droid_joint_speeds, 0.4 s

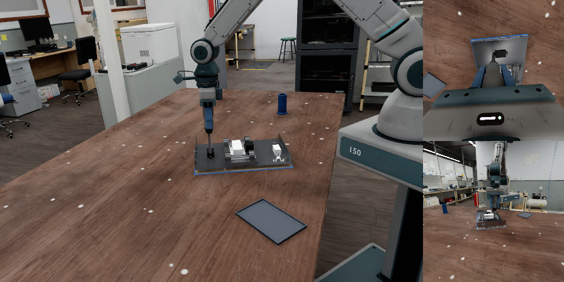R joints 54 39 2 96 -3 43 -19, 393 -436 145, 1 -3 -100, -51 -86 3, 34. Torso joints 525. Base. Camera 864 394 497, -45 -80 -40, -85 52 -7

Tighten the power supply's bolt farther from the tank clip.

[0.00, 0.03, -0.01, 0.02, -0.01, -0.07, 0.00, 1.00, 0.000, 0.000, 0.000, 0.000]
